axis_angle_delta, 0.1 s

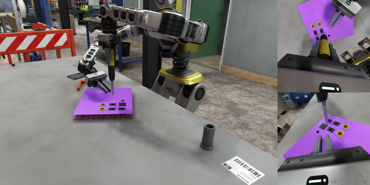R 428 4 77, -24 87 -44, 96 27 0, 12. L 432 71 248, 0 0 -100, -86 -50 0, 30. Base. Camera 836 921 485, -50 -77 -39, -84 55 0

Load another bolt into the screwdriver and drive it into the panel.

right position: 0.0 0.0 0.0
left position: 0.3 4.2 -1.5; rotation: 0.82 0.57 -0.01 0.2; gripper: 2.0
base: 0.0 0.0 0.0
